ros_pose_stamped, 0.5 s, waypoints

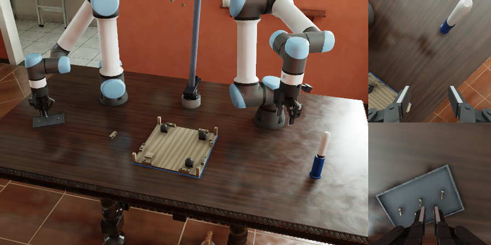R 341 -667 48, 3 0 -100, 14 -99 0, 13. L 469 469 296, -1 0 -100, 77 64 -1, 63. Camera 1724 401 1075, -80 -20 -56, -25 97 1
right_pose: {position: {x: 0.3412, y: -0.6674, z: 0.0479}, orientation: {x: -0.997, y: -0.069, z: -0.015, w: 0.001}}
right_gripper: {position: 0.0133}
left_pose: {position: {x: 0.4691, y: 0.4686, z: 0.2956}, orientation: {x: -0.424, y: -0.906, z: 0.001, w: 0.004}}
left_gripper: {position: 0.0628}

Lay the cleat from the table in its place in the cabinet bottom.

right_pose: {position: {x: 0.3452, y: -0.6343, z: 0.0548}, orientation: {x: -0.968, y: -0.244, z: -0.053, w: 0.012}}
left_pose: {position: {x: 0.4693, y: 0.4692, z: 0.2957}, orientation: {x: -0.424, y: -0.906, z: 0.004, w: 0.001}}
left_gripper: {position: 0.0626}
